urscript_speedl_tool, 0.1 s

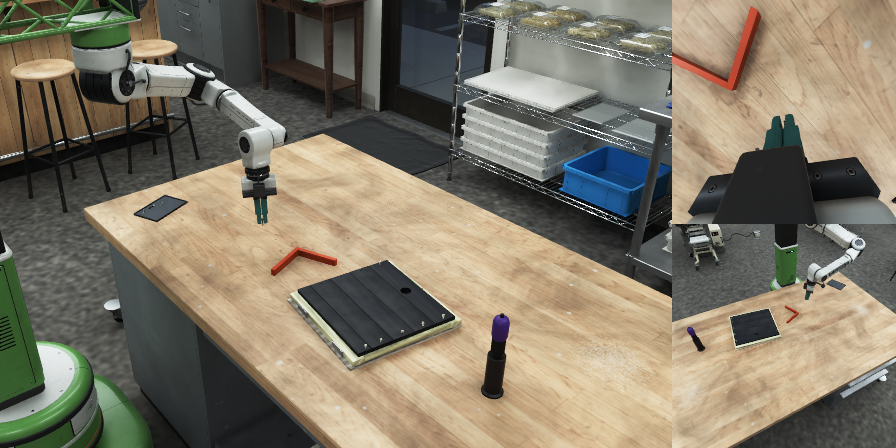R -217 987 1785, 5 99 -15, -99 3 -13, 6. Base. Camera 1077, 0 49 87, 100 1 0

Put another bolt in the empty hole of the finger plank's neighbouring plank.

speedl(in_tool([0.122, -0.129, 0.009, -0.09, -0.29, 0.60]), a=5)
rq_move(255)
set_base([0.000, 0.000, 0.00])
